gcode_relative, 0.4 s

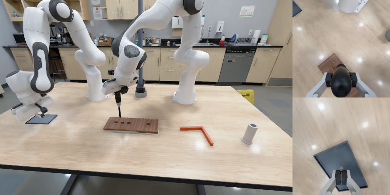R 401 -574 45, -10 11 -99, 91 -40 -13, 2. L 358 -85 203, -34 -41 -85, -76 65 0, 33. Camera 1050 144 532, -88 -8 -46, -9 100 -1

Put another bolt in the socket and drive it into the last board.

T1 G91 G1 X18.7 Y90.9 Z7.4 A10.4 B3.2 C6.4 S0.0
T2 G91 G1 X-0.3 Y-0.3 Z-3.0 A0.0 B0.0 C0.0 S1.4
